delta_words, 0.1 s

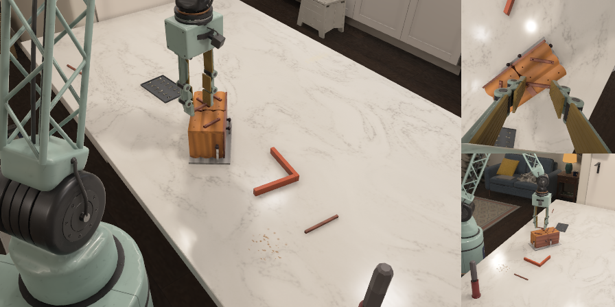R -88 671 1001, -1 100 2, -72 1 -70, 54. Base. Camera 822, 0 65 76, 100 0 0

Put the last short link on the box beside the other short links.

R right 6 down 7 near 6 tipnear 1 cw 1 close 5 B500500500
